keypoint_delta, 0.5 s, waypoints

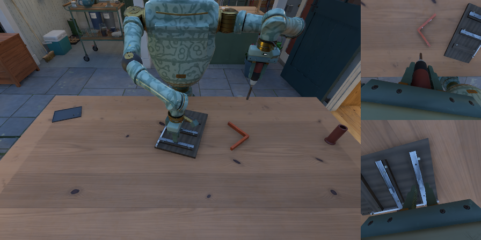R -12 624 534, -1 100 -1, -29 -1 -96, 21. L 334 391 694, 0 100 0, -97 0 23, 32. Base. Camera 690, 1 69 72, 100 -1 0

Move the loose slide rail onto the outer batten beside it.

R500480498512499543487500462 L500499500509501498490500503 B500500500
